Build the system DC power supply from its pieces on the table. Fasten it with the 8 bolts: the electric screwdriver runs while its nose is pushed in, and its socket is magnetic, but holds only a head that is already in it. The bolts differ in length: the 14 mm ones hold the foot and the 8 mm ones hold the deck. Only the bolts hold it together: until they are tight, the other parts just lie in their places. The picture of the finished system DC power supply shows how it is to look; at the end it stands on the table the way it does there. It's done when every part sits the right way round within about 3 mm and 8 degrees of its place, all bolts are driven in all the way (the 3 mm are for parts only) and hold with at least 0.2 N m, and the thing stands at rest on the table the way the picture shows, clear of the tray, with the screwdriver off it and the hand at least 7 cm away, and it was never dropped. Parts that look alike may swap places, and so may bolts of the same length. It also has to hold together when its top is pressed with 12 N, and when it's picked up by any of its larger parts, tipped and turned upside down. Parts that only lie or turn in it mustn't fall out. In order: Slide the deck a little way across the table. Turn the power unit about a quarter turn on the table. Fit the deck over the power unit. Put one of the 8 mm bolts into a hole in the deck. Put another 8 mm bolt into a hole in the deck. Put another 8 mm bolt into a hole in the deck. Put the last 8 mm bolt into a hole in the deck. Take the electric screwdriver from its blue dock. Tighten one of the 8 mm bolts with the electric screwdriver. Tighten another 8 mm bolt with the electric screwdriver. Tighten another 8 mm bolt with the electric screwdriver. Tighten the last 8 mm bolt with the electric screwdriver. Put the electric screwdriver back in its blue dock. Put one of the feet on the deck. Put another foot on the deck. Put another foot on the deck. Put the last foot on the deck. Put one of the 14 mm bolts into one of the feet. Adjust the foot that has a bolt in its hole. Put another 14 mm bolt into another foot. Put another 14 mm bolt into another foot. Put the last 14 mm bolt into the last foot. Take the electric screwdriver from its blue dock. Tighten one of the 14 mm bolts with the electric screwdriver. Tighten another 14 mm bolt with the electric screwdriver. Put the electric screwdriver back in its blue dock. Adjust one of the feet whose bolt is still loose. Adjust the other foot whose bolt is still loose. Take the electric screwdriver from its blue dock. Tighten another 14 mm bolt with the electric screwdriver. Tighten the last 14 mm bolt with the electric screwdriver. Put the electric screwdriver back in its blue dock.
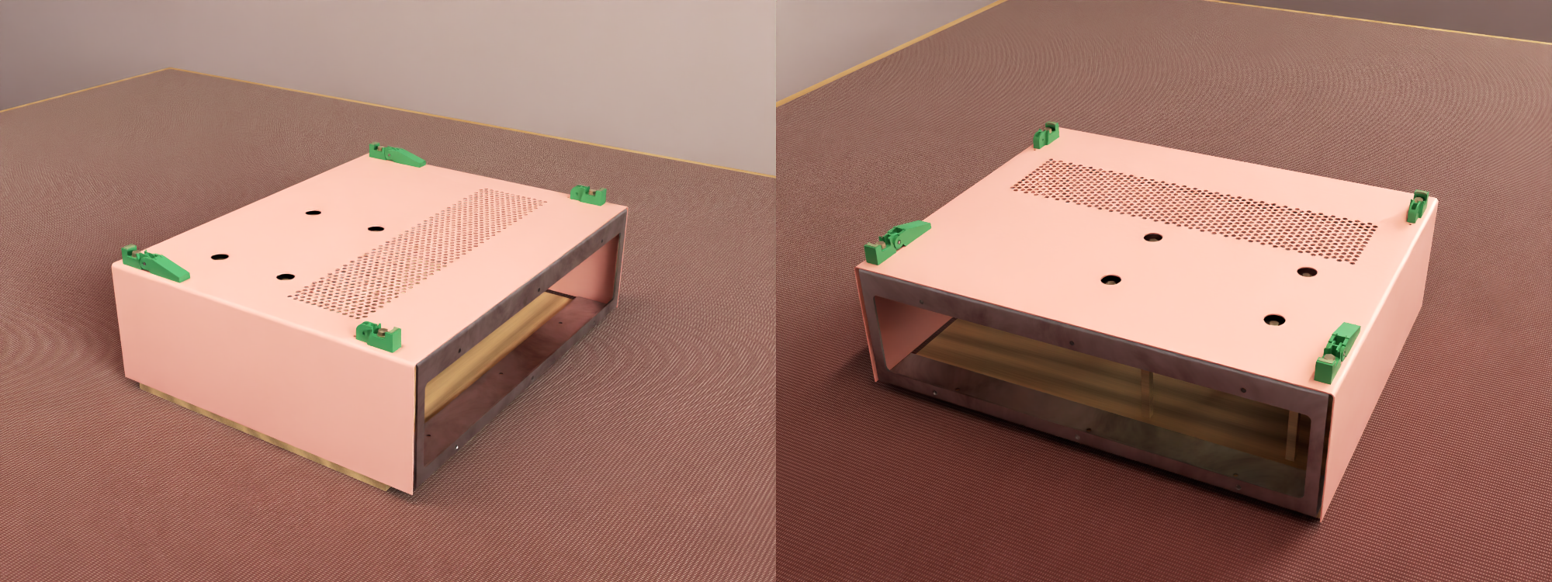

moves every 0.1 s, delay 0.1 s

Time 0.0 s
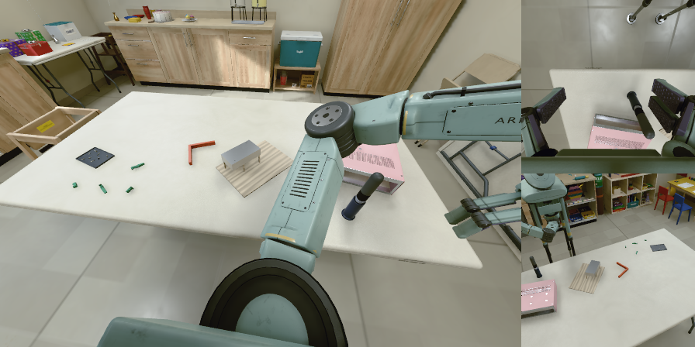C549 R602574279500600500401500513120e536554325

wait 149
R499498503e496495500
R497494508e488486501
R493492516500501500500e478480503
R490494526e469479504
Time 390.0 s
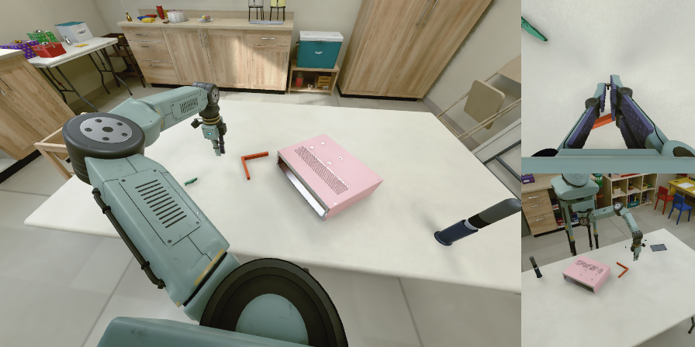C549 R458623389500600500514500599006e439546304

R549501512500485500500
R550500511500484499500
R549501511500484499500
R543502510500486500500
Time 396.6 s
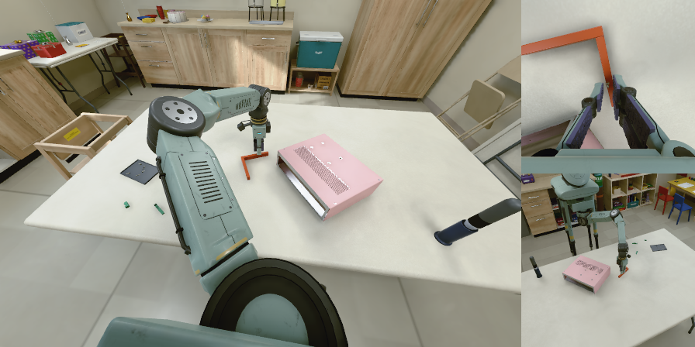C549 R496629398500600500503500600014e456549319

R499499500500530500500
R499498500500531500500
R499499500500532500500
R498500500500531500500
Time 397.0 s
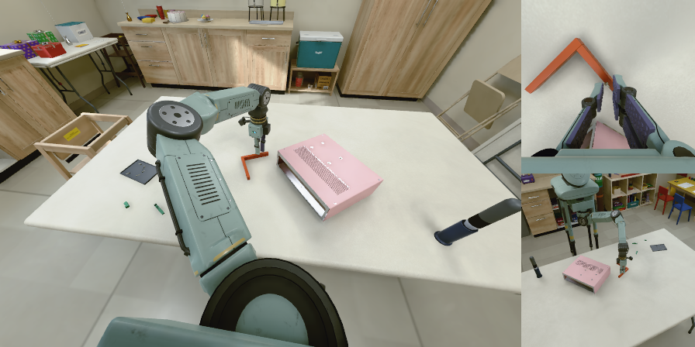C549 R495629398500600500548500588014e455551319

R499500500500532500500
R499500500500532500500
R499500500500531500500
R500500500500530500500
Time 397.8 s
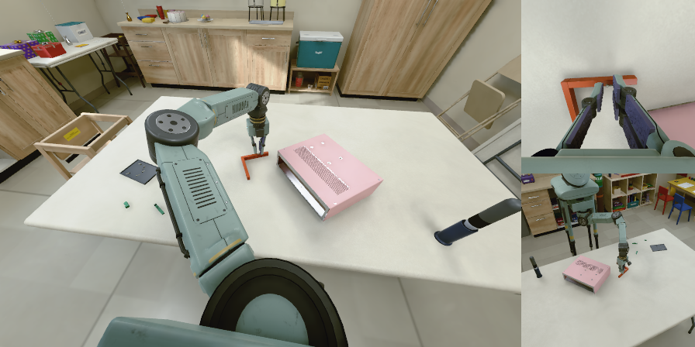C549 R495629398500600500600500510014e453555319

R500501500500531500500
R500500500500531500500
R500499500500532500500
R500499501500532500500
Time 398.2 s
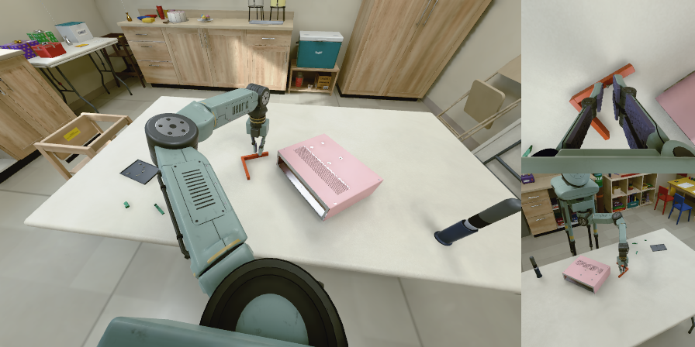C549 R495629398500600499593500462014e452557319

R500500501500531500500
R500500500501531499500
R500501499502530497500
R499501500504529494500
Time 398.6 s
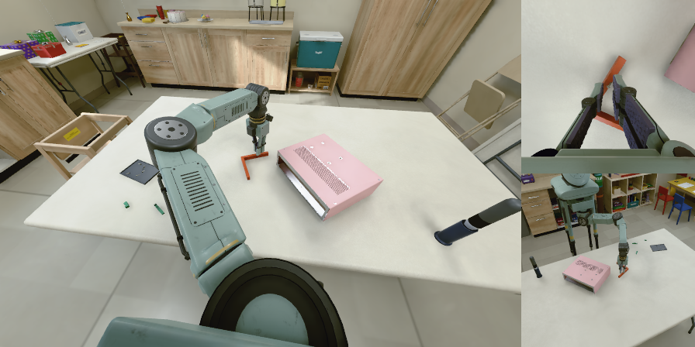C549 R495629398502600501565499424014e450559318

R499500500507526488500
R498500499509522482500
R497501499511516477500
R497501499511510472500
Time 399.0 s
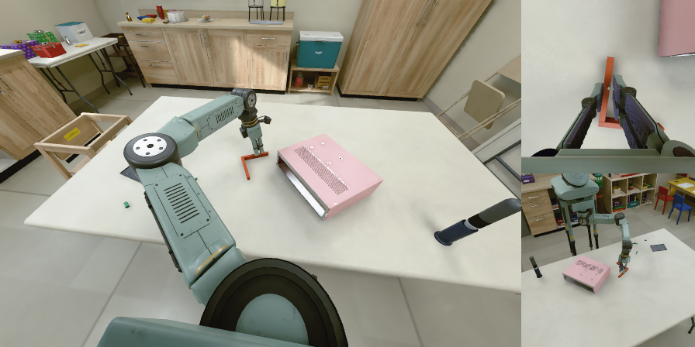C549 R494629398528595510536499407014e438568310

R496501499510506470500
R496501499510503470500
R495502499510502470500
R494504498510502469500
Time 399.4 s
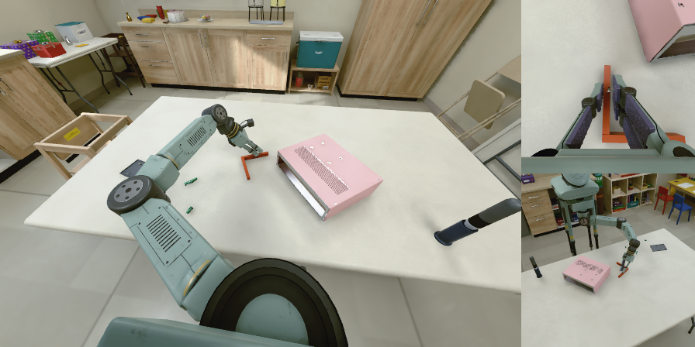C549 R492629397567571520529500404014e428591297

R494505498509501469500
R495505498508500471500
R496504498507500476500
R496504498505500483500
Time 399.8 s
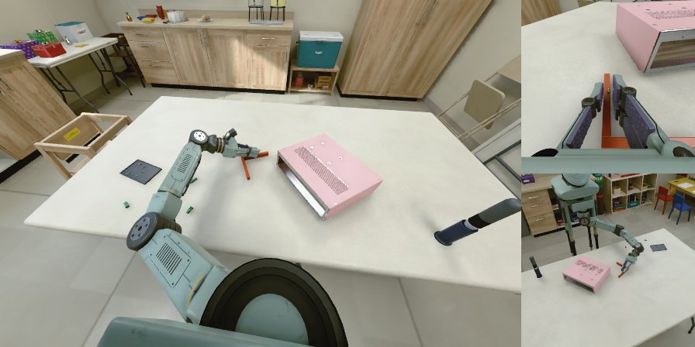C549 R489631396590534527528501404014e432613289

R498502499502500491500
hold
hold
R501500500500500500500
hold
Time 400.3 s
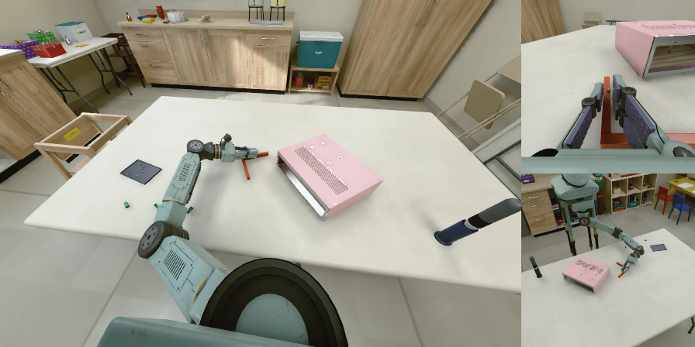C549 R489632396593526527528500404014e433617289

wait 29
R501501500500500500503
R504503500500500500503
R506504500
R505503501500500500496
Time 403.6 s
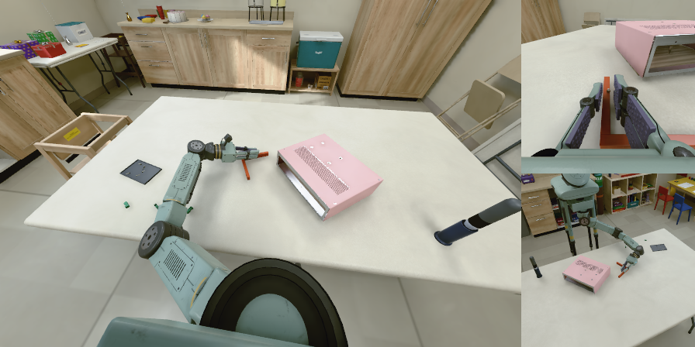C549 R490632396593526527528500404017e434618289

R503501502
hold
R500500500
hold
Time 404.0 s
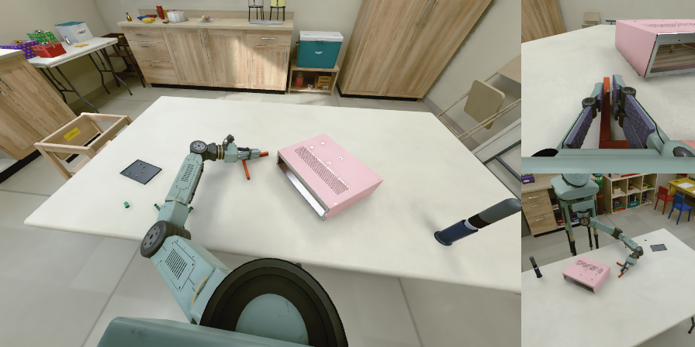C549 R491633396593526527528500404013e434618289

hold
R500500500500500500497
R500501500
hold
R500501500
R500501500
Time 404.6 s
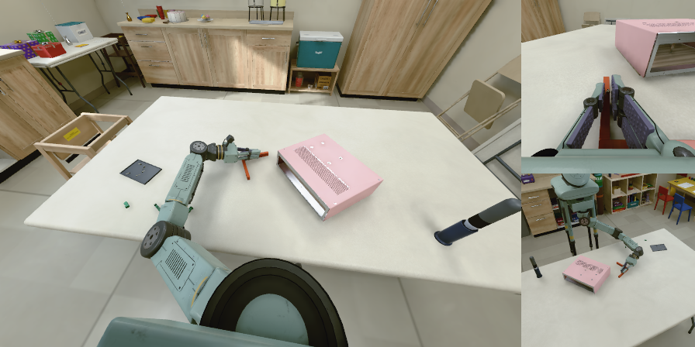C549 R491633396593526527528500404010e434618289

hold
R500501500500500500490
hold
hold
hold
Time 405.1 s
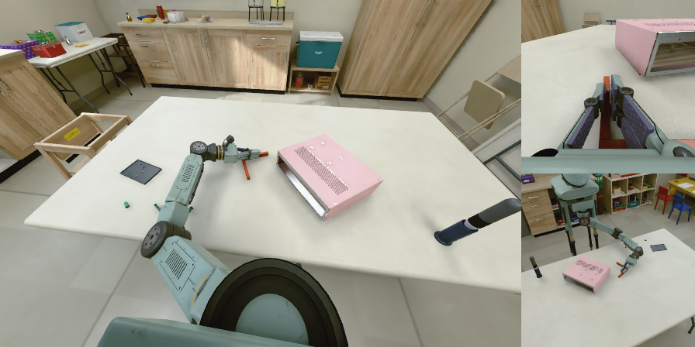C549 R491633397593526528528501404006e434618289

hold
hold
hold
hold
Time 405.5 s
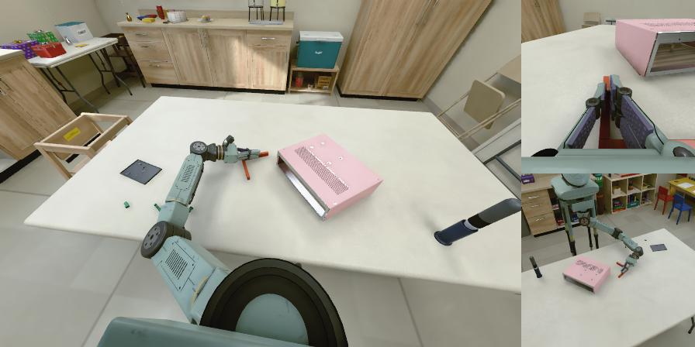C549 R491633396593526527528500404005e434618289

hold
hold
hold
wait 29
R501499500
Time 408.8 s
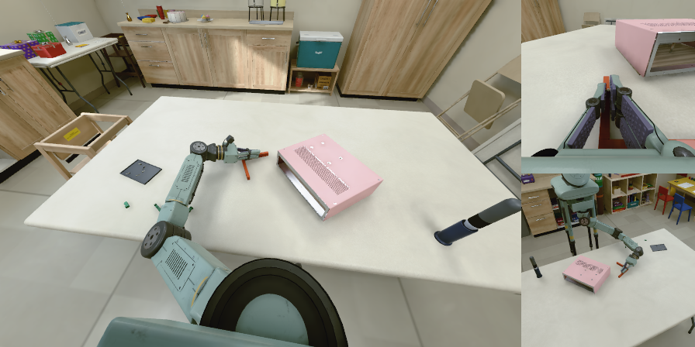C549 R491633396593526527528500404005e434618289

R501494500500501501500
R502486500500502503500
R507478498499506508500
R512473497498509514500
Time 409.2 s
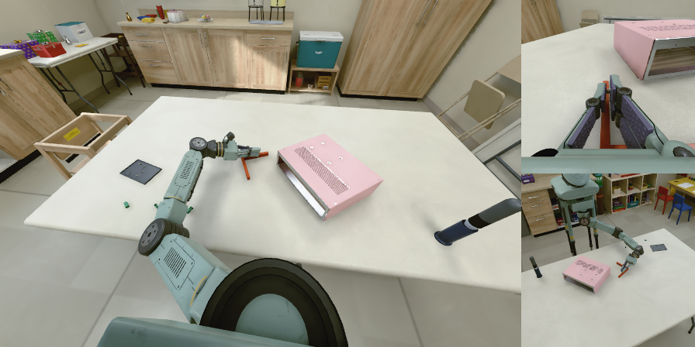C549 R493628396592532523524501403005e433613292

R516467498498512518500
R519463497498515520500
R524463495499516522500
R527467494500515523500
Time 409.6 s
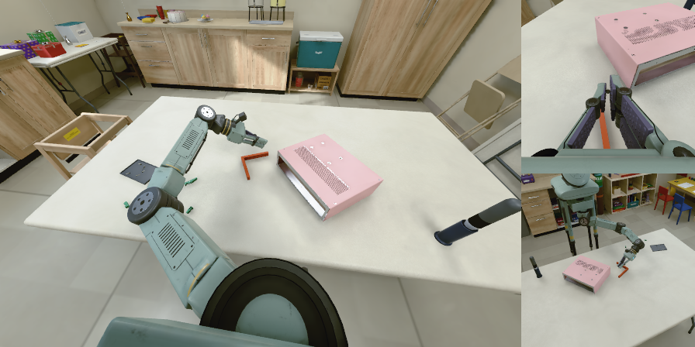C549 R501613395581558504503503400005e434591304

R534472494502516524500
R538481495504517523500
R542489495506516522500
R543495495507515522500
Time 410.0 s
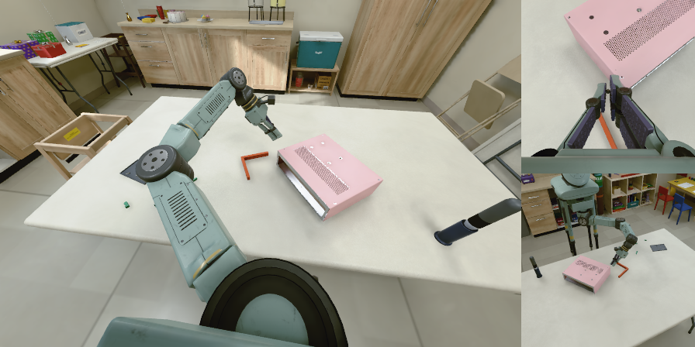C549 R517604392555583491476505403005e447570317

R544498494507514521500
R545500494507514520500
R544501494507514519500
R543501495507514519500e548475515
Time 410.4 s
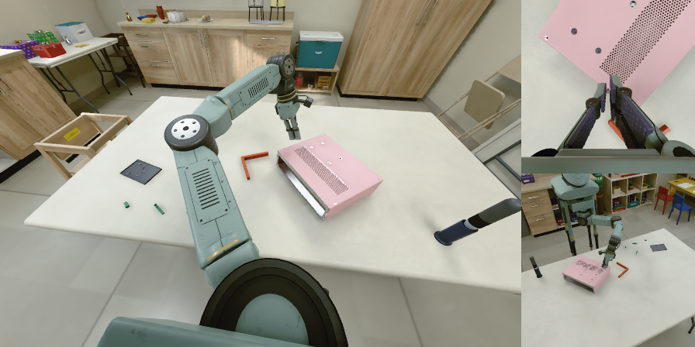C549 R537603390524597491454503411005e465558326

R538502495507513517500
R530504496506510513500
R519507497505507509500
R510507498504504505500
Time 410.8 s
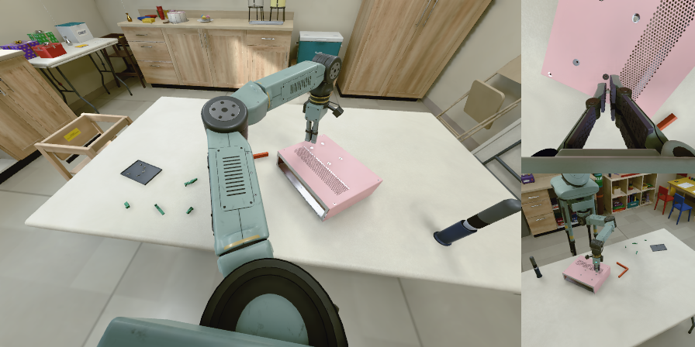C549 R550606388502600498440500420005e481553330

R504504499502502502500
hold
hold
hold
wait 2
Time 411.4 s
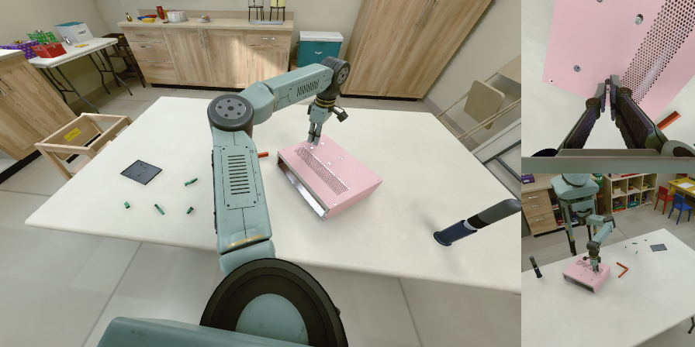C549 R551607388500600500439500421005e482553330

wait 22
R500501500
R501504499
R502508498
R502510498
R502511499
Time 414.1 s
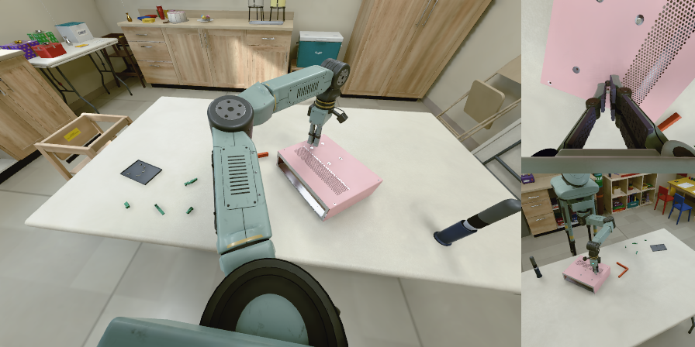C549 R552609387500600500439500421005e482554330

R502509499
R501507499
hold
R499501500
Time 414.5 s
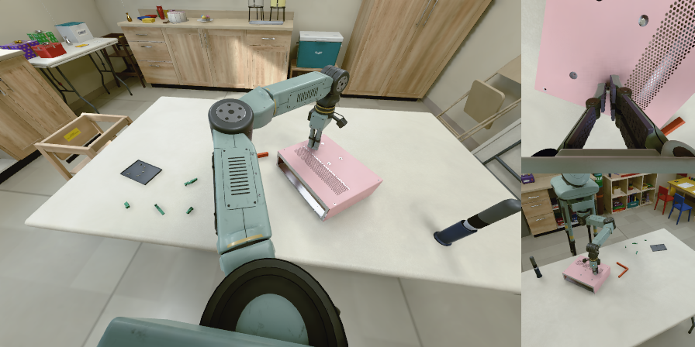C549 R552613387500600500439500421005e481555331

hold
hold
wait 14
R500501500
R500502500
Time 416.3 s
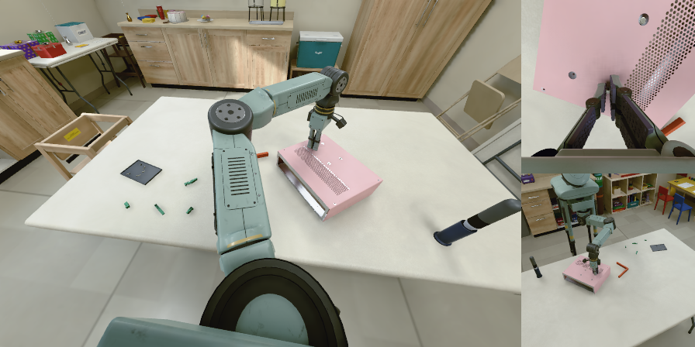C549 R552613387500600500439500421005e481555331

R500503500
R500503500
hold
hold
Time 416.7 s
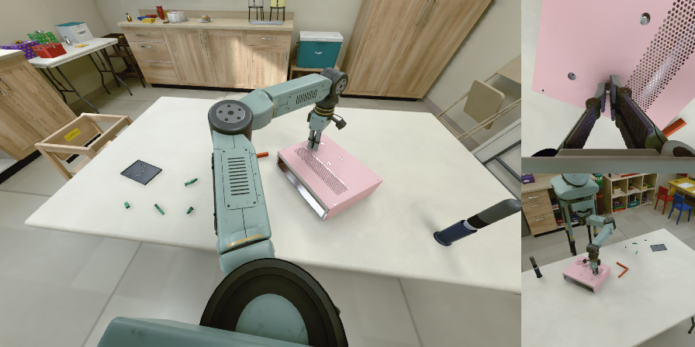C549 R552614387500600500439500421005e481556331

hold
hold
hold
hold
hold
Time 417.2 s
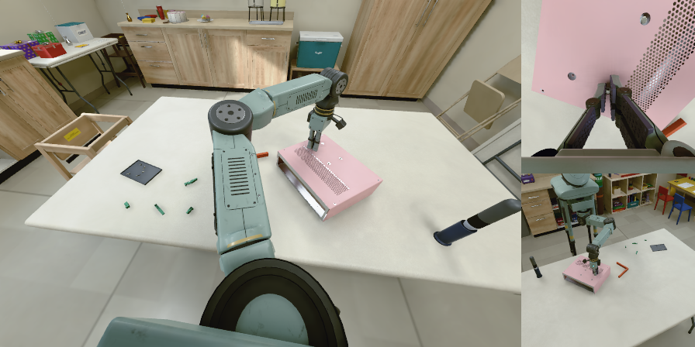C549 R552614387500600500439500421005e481556331

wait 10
R499501500500500500514
R499501500500500500507
hold
hold
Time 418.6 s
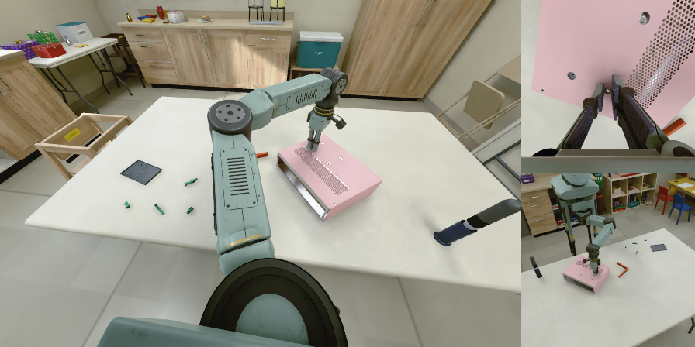C549 R552614387500600500439500421013e481556331

R500501500500500500505
R501499500
R501496500500500500509
R501493501
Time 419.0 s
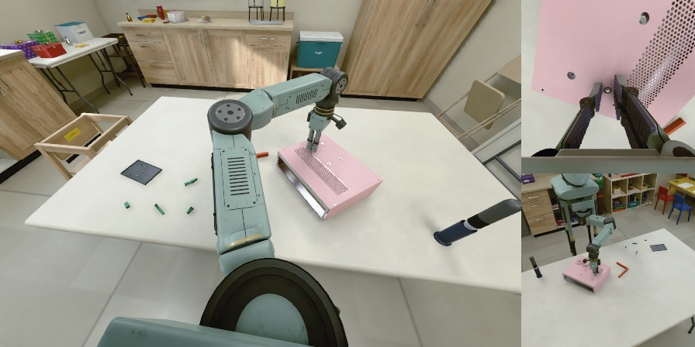C549 R552613387500600500439500421023e481555330

R500492501
hold
R500499500
hold
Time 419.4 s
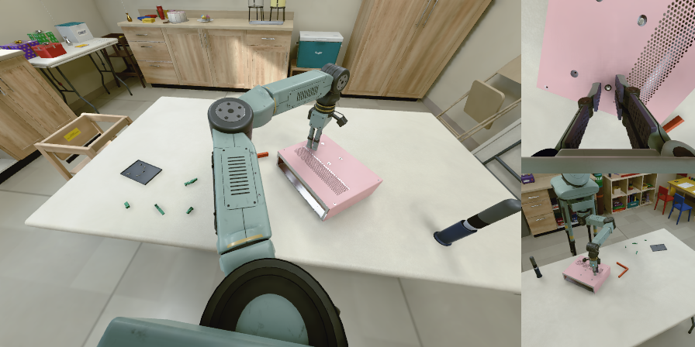C549 R552611387500600500439500421022e481554330

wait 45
R499498500
R499494499
R500489499
R501486500
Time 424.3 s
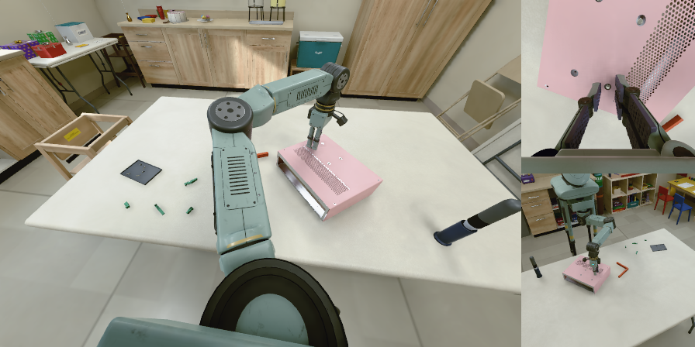C549 R552609387500600500439500421022e481553330

R501486500
R501489500
R500493500
hold
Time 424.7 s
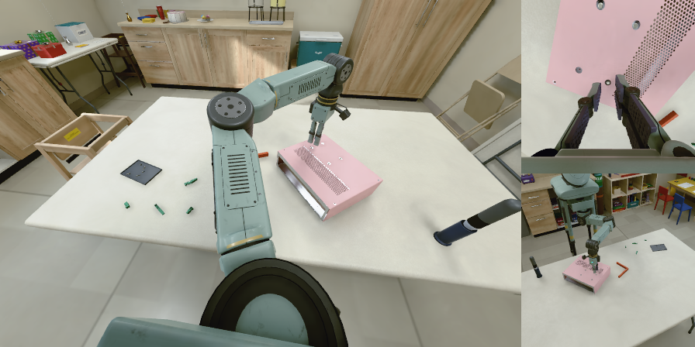C549 R552604387500600500439500421022e482551330

hold
hold
hold
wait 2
B500504500
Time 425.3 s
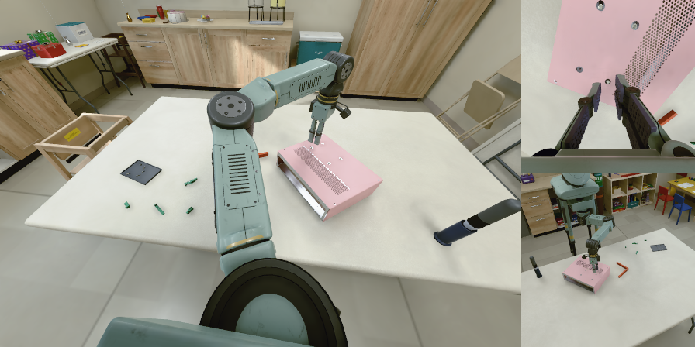C549 R552603387500600500439500421022e482551330

B500512500
B499521500
B499526500
B499525500
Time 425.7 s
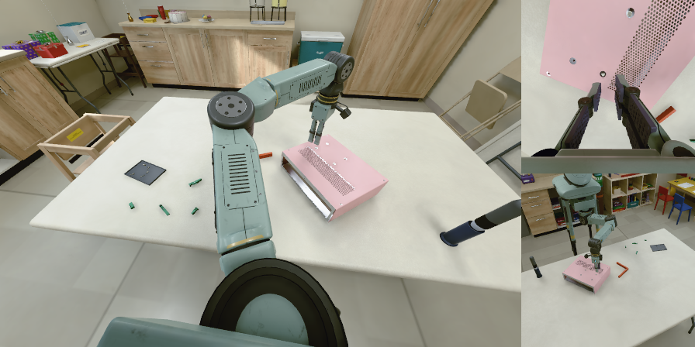C549 R552603387500600500439500421022e482551330

B500517500
B500507500
hold
hold
